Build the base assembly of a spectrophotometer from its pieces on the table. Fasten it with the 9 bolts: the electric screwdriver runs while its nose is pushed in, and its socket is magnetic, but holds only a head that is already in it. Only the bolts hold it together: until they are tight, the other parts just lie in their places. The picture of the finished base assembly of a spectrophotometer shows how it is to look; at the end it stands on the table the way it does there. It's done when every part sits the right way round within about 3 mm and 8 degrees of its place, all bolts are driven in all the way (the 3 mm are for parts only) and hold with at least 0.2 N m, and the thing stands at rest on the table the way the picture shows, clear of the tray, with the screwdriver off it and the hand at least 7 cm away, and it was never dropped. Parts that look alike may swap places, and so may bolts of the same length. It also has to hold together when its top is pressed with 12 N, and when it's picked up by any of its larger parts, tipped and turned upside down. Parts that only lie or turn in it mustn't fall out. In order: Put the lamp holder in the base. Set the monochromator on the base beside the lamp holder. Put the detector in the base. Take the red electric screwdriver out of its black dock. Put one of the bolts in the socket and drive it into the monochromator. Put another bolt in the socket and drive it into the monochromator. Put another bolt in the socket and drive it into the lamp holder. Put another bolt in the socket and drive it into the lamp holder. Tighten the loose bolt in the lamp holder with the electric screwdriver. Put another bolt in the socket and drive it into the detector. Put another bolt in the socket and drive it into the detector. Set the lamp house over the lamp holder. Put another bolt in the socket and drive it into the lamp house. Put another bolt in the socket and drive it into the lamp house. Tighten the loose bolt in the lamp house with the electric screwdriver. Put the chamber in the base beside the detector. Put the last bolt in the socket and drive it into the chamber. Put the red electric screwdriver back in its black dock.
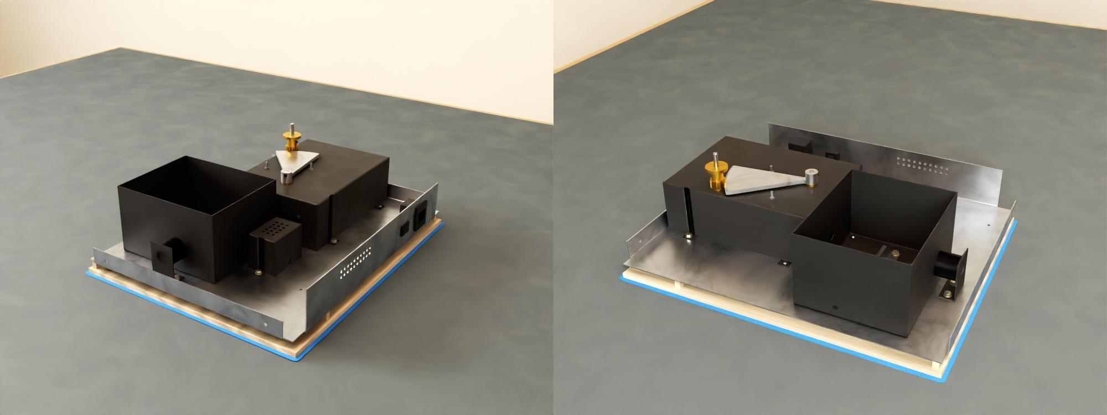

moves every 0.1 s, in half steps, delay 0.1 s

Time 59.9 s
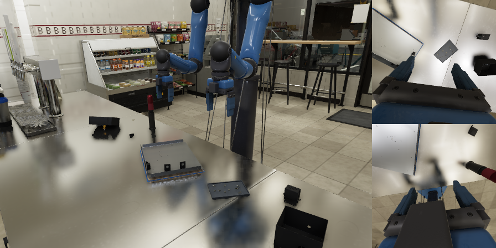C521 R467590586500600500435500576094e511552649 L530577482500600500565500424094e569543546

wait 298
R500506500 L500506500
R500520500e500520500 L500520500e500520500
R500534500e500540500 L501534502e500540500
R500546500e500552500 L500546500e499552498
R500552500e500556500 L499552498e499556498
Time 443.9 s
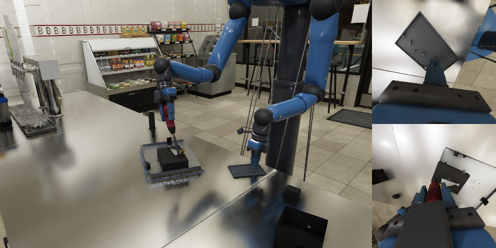C521 R483590496516591462430538561036e531553570 L567642489488599509570502572002e641570525

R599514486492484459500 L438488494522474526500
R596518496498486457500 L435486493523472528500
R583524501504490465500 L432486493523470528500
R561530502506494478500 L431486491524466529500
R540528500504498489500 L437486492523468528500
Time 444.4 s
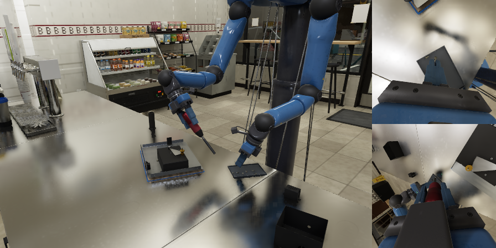C521 R506597494548580465440560553036e534554571 L548639487459588523547499588002e635570521

R522520499 L448488491518474521500
R512510499 L468492494512484513500
R504504499499498498500
hold
hold
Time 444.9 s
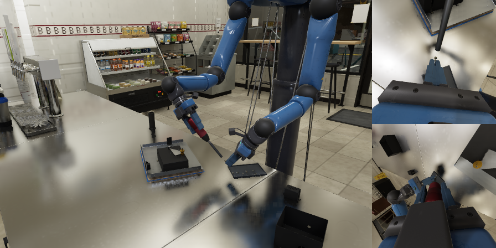C521 R509601493550579465441561553036e535555571 L540637486446581525535494593002e633570519

hold
R501496502
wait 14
R501498502
R504502499
R509506498
R512510499
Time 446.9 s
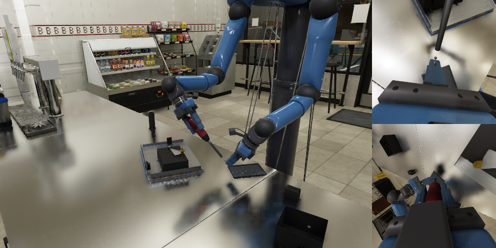C521 R510601493550579465440561553036e536555571 L540637486447581525535494593002e633570519

R513510498
R510510497
R507506500 L500496500
R506504501
hold
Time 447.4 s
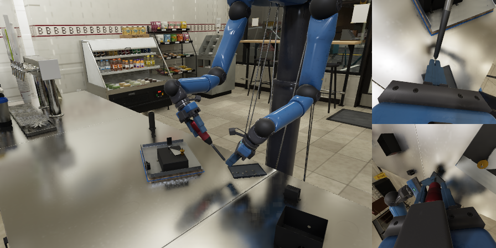C521 R512604492550579465441561553036e537556571 L541637486447581525535494593002e633570519

hold
L500498500
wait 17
R500500500
R502500499
R503498500
hold
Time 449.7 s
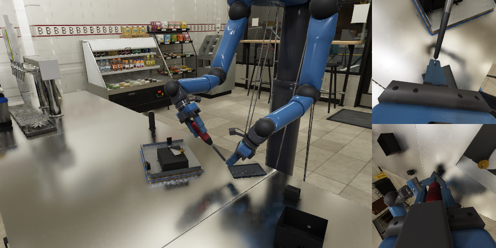C521 R512604492551579465441561553036e537556571 L541637486447581525535494593002e633570519

R502498503
hold
R500500503
R500502503502500499500
R500500500
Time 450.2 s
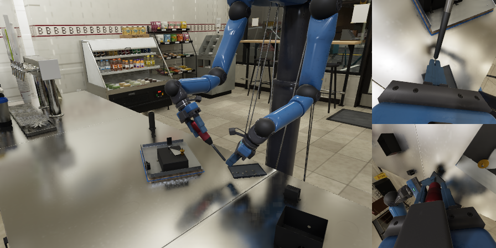C521 R512604493550579465441561553036e537556572 L541637486447581525535494593002e633570519

R500500497
R502498499
R503498500
R503498500
hold
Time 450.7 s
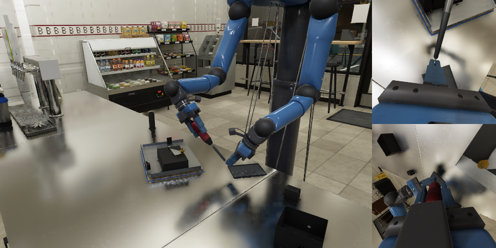C521 R512604492550579465441561553036e537556571 L541637486447581525535494593002e633570519

R503500500
R504500499491490502500
R504500499478474507500
R506498498469462508500
R504498499467458509500
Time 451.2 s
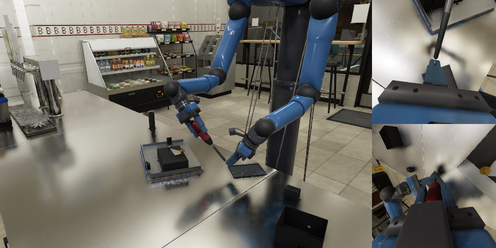C521 R513604492552577464433564538036e537556571 L541637486447581525535494593002e633570519

R506498501466458511500
R506498501466460511500
R506498501467460509500
R504498499467458509500
R504496499467458509500
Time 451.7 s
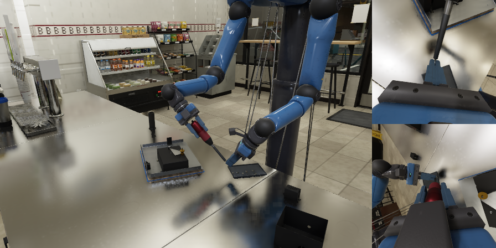C521 R514604492560570462422561487036e535555571 L541637486447581525535494593001e633570519

R504496502466460511500
R505498504466460511500
R504496502467458509500
R503496500482476506500
R502500499506508498500
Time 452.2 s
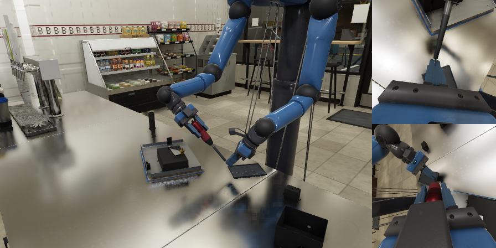C521 R514603492568565466431542442036e531551567 L541637486447581525535494593002e633570519

R500500500521526494500
R500500500521526494500
hold
R501500502498498501500
R500498500494492502500
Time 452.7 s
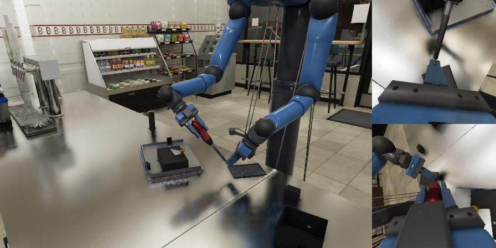C521 R514603492565567464425551458036e532553569 L541637486447581525535494593001e633570519

R500498500
hold
hold
L501498502
hold
hold
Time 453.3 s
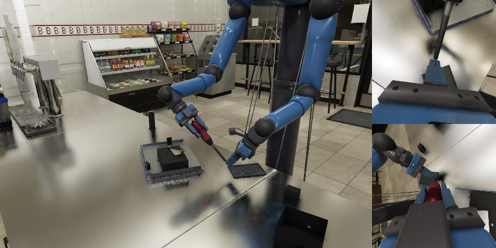C521 R514603492566566464426549455036e532553569 L541637486447581525535494593001e633570519

R498496501
R497496500508510497500
R497496500516522495500
R497498500524528495500
R497498500527532493500
R498500501518522494500
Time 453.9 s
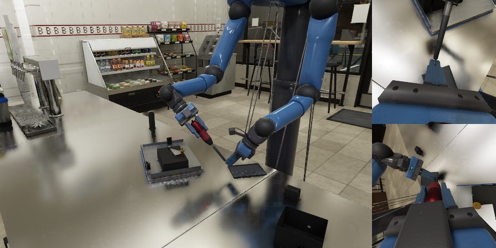C521 R514603492563569463422556472036e533554570 L540637486446581525535494593001e633570519

R500500500506508498500
hold
hold
hold
R501498502
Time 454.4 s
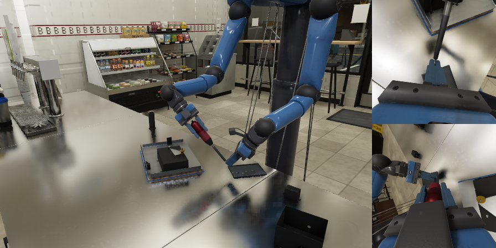C521 R514604492561570463422560484036e534554570 L540637486447581525535494593002e633570519

hold
L500500500500498500515
L500500500500498500514
hold
hold
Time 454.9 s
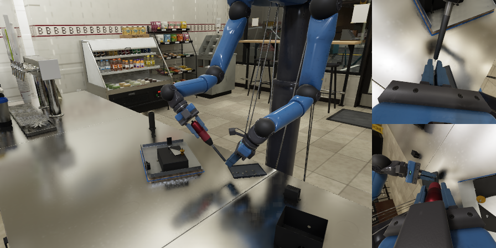C521 R514604492561570463421560484036e534555570 L540637486446581525535494594016e633570519

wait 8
R500496500
R498494501
R495492504
R492488503
R490484503
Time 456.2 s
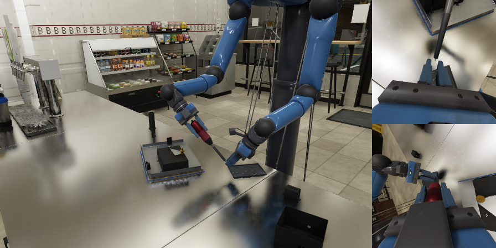C521 R513603492561570463421560484036e534554570 L540637486446581525535494594016e633570519

R488484504
R491484504
R492486503
hold
R498496501
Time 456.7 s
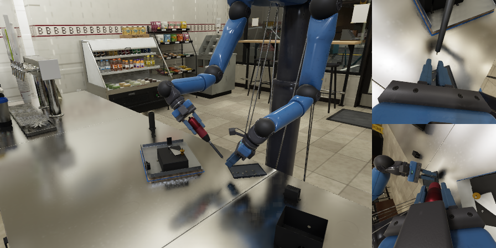C521 R510600493561570463421560484036e532554570 L540637486446581525535494594016e633570519

hold
R500496500
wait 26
R497492502
R491486504 L501500502498502501494
R485478506 L502500503494510502500
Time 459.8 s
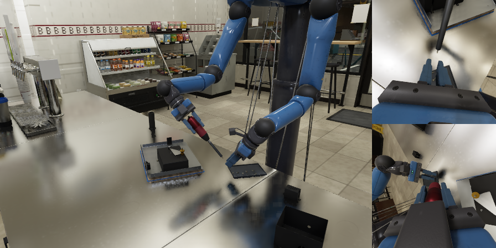C521 R509598493561570463421560484036e532553570 L541637486446581525535495593016e633570519

R482470509501502502500 L505500504487522502500
R478464514505506504500 L511500504477536502500
R476462518509510506500 L514500505469550505504
R474464522514514509500 L516500505466556505500
R470470527517516512500 L516500505466556505500
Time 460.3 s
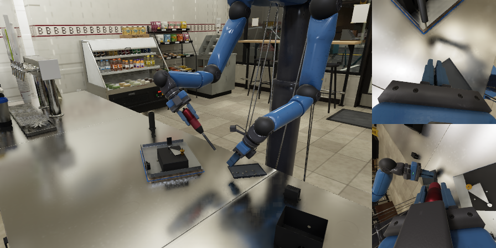C521 R504590497556575463418557492036e531553571 L543638487452584525563514577009e634570520

R464478529517518512500 L518500507468558504500
R461486531518522514500 L516500505469558505500
R459490533518524514500 L516500505471560504500
R461492531516524515500 L516502505471560504500
R464494532516524515500 L516500505471560504500
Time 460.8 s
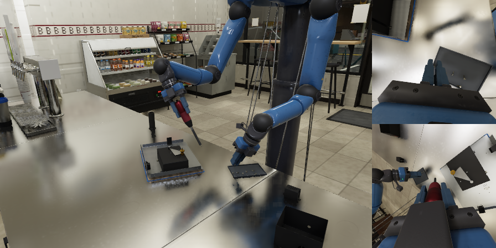C521 R492586506535588468412543521036e531555574 L548638488462590523592534518009e634570521

R462496533516524515500 L516500505472560503500
R461496531514524515500 L516500505475560503500
R461498531514524515500 L518500504475562503500
R463498530514524515500 L518500504477562502500
R465500531511524514500 L516500505477562502500
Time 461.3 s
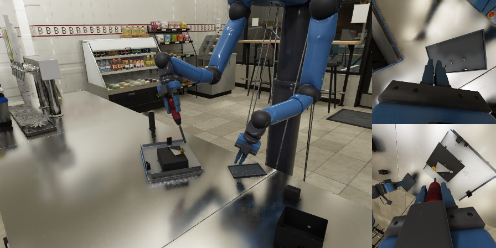C521 R481586515514596475415525546036e532556576 L553638490472594520583534455009e635570521

R467502529508524514500 L516500505477562502500
R469504528508524514500 L516500505478562501500
R467504527510522513500 L517500502480564500500
R470506527510522513500 L517500502480564500500
R472512526507520512500 L515500504482564499500
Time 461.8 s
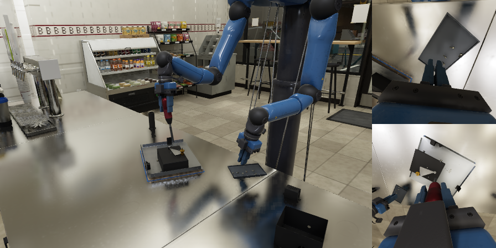C521 R472588522497598482426509566036e533557578 L557638491482597515540521411009e636570522

R475522523506518511500 L518502504483564498500
R479526518506516511500 L518500504483564498500
R484526515504514509500 L518500504485564496500
R491518512502508506500 L516500505488564497500
R496506505500504503500 L515500504488566497500
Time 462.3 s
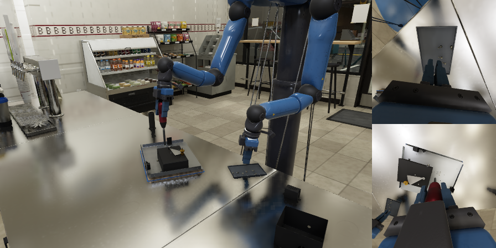C521 R466595527486598488435500576036e536559581 L562639492492599508480507402009e637570523

R498498501 L517498502486566495500
L518498504488564494500
L515504504491558494500
L512512503492550493500
L508518501495534496500
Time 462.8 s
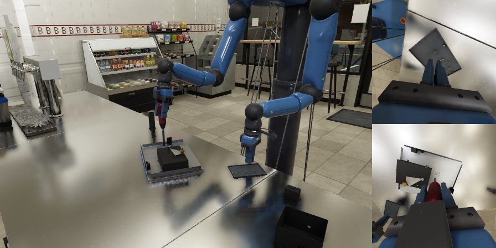C521 R466595527485598487435500576036e536560581 L566639492499600502433501426009e639570524

L504520499499514498500
L503516500500504500500
hold
hold
hold
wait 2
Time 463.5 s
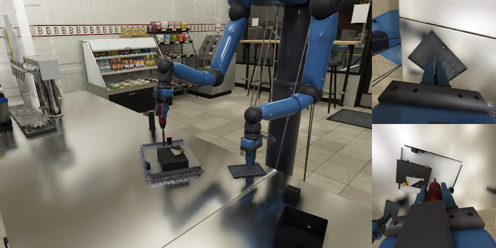C521 R466595527486598487435500576036e536560581 L566643492500600500425500434009e639570524

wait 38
R500500503
R498506507
R494512512
R494516515
R494520515
